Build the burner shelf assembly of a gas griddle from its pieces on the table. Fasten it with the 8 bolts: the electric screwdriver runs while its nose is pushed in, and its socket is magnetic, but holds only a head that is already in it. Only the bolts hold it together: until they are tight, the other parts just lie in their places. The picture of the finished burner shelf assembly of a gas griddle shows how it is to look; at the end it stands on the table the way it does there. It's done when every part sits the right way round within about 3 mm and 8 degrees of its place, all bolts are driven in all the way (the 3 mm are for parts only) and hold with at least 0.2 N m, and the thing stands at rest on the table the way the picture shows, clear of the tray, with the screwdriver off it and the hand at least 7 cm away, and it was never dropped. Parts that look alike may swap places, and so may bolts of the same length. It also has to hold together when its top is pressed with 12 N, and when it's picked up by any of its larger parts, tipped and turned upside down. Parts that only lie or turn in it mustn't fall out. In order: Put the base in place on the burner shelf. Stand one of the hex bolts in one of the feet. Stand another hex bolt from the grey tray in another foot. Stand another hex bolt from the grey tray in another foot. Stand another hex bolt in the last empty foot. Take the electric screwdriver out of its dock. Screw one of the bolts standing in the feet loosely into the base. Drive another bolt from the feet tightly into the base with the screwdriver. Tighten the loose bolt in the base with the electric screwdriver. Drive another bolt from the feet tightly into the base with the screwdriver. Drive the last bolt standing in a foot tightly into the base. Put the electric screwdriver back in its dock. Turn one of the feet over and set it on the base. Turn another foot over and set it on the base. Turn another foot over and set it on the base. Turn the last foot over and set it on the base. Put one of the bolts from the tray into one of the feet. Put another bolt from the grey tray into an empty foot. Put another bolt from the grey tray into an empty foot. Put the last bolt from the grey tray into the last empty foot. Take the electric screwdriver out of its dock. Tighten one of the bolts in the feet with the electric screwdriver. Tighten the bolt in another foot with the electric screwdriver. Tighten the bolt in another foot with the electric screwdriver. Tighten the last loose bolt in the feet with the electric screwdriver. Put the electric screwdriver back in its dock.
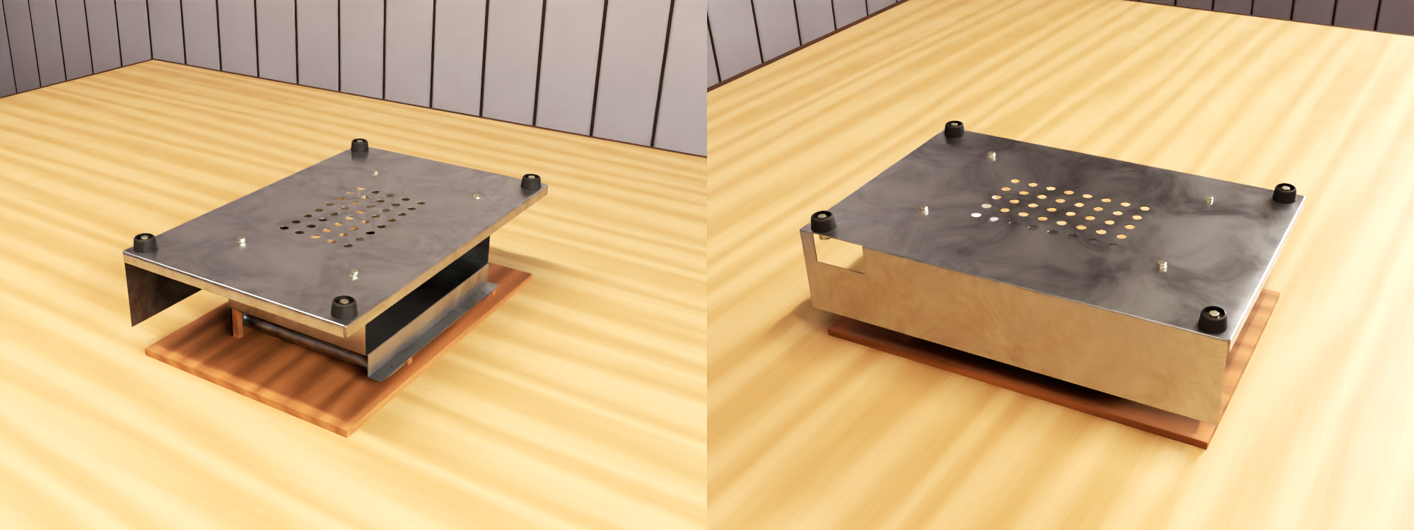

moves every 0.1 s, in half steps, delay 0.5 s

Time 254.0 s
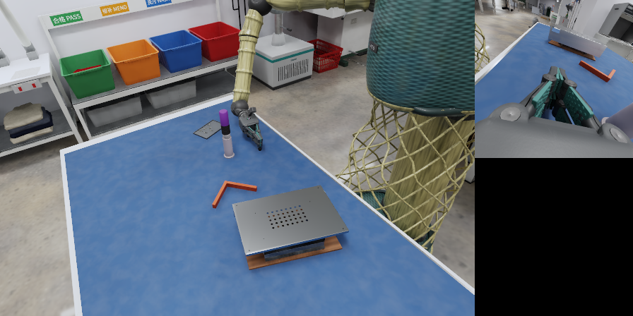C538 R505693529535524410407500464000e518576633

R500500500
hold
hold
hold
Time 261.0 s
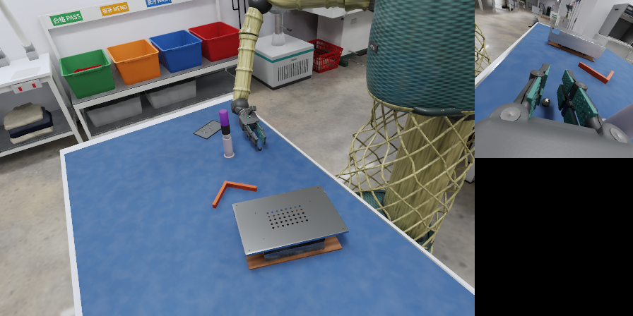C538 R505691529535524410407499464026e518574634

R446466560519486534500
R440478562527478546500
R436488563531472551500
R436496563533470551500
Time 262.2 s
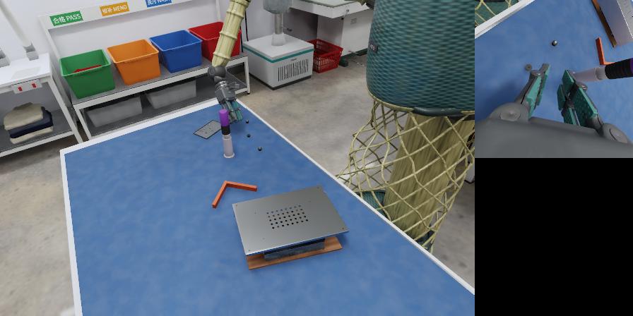C538 R477680561530576443440468426026e519537628

R434528563532462519500
R441542554523474512500
R463554536515486507500
R485558515508494503500
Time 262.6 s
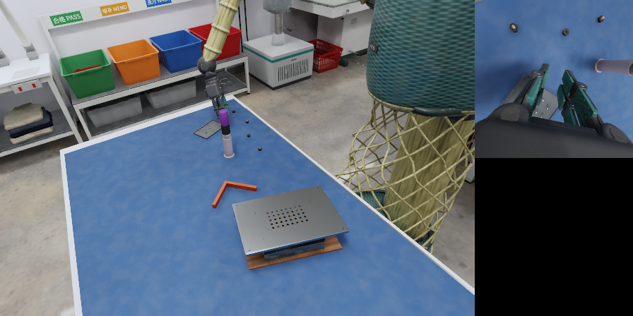C538 R463681576521594475477479405026e517528612

R498548502
R500532498
R500516500
R500506500
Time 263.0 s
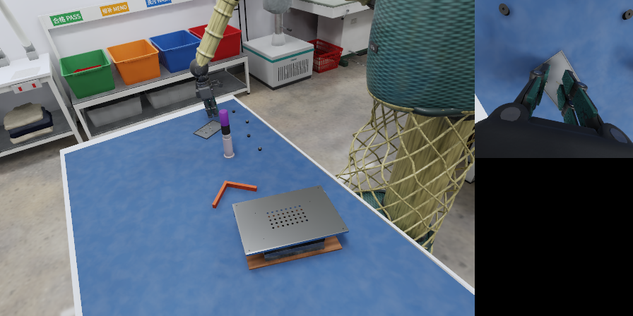C538 R449688589513599498503497400026e513532598

hold
hold
hold
hold
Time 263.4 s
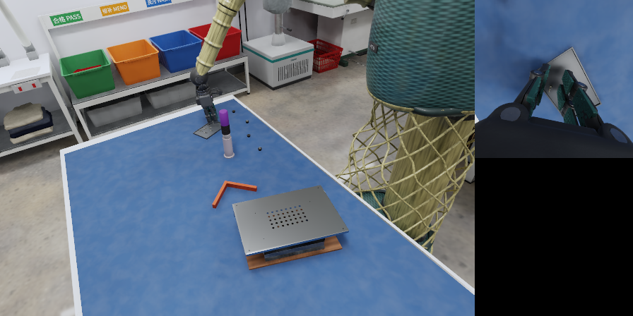C538 R448697590512599500504500400026e510541595

hold
hold
hold
hold
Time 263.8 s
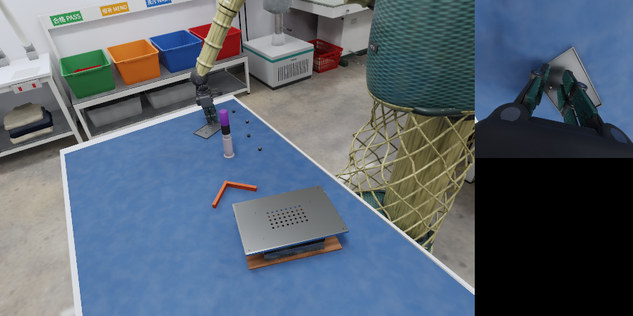C538 R448697590512599500504500400026e510541595

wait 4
R500498500500500500486
R500500500500502500500
R502504498500504500500
R502506498500506500500
R502506498500508500500
R502504498500506500500
R502504498
R500506498
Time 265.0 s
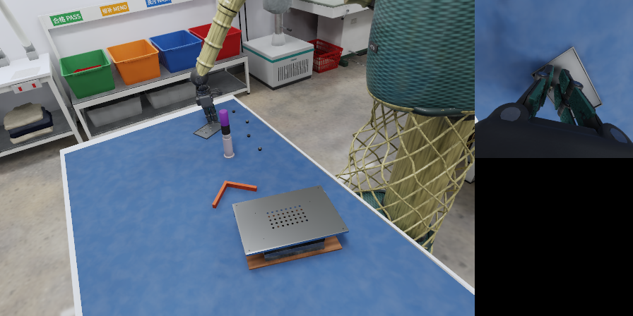C538 R448697590512599500504500400011e510541595

R500508500
R500506500
R500504500
R500504498
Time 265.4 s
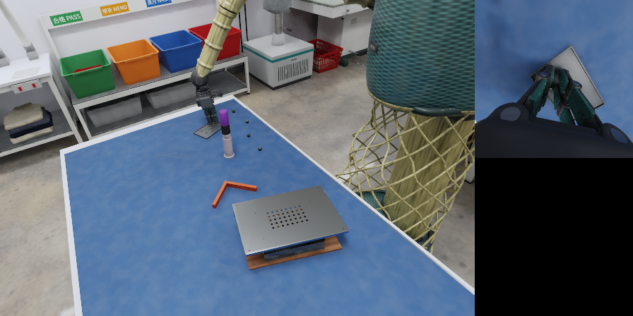C538 R449698590512599500499500400012e510542595

R500506498
R500500500
hold
hold
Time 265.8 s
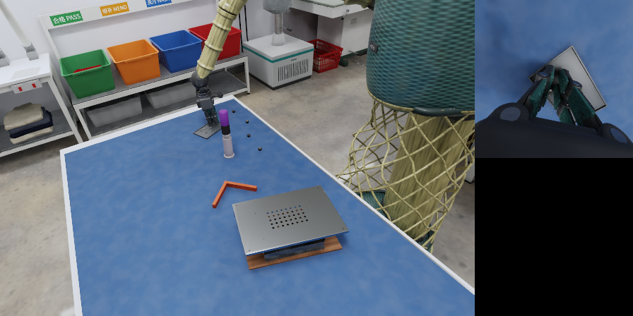C538 R448700590512599500499500400012e510544595

hold
hold
hold
hold
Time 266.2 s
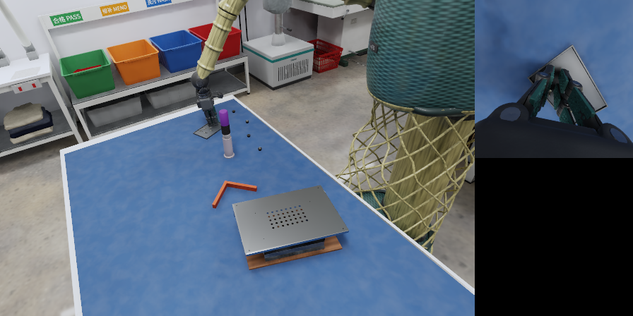C538 R448700590512599500499500400012e509544595

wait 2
R502498498
R500496498500502500496
R500498500500502500497
hold
R502502500
R500502498500500500492
hold
